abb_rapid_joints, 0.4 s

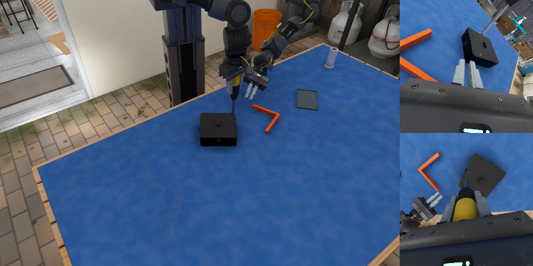R joints 96 -3 -115 76 -63 17 -28, 528 8 240, -9 7 -99, 33 -94 -10, 36. L joints 30 46 -104 104 37 -11 -115, 416 137 84, 66 -65 -37, -54 -75 38, 10. Torso joints 857. Base. Camera 1326 -392 873, -68 22 -70, 33 94 -2
T_ROB_R: MoveAbsJ [96.0,-3.2,-115.3,76.4,-62.7,17.0,-28.3], vmax, fine, tool0;
T_ROB_R: g_MoveTo 36.2;
T_ROB_L: MoveAbsJ [30.5,45.5,-104.0,104.0,36.9,-10.8,-115.3], vmax, fine, tool0;
T_ROB_L: g_MoveTo 9.6;
Set_torso [856.9];
Set_base [0.0,0.0,0.0];

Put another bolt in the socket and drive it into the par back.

T_ROB_R: MoveAbsJ [94.9,-5.7,-121.2,66.0,-62.2,17.3,-35.3], vmax, fine, tool0;
T_ROB_R: g_MoveTo 0.2;
T_ROB_L: MoveAbsJ [35.5,52.7,-101.1,108.3,21.8,-17.3,-77.9], vmax, fine, tool0;
T_ROB_L: g_MoveTo 9.8;
Set_torso [852.9];
Set_base [-0.1,0.0,0.0];
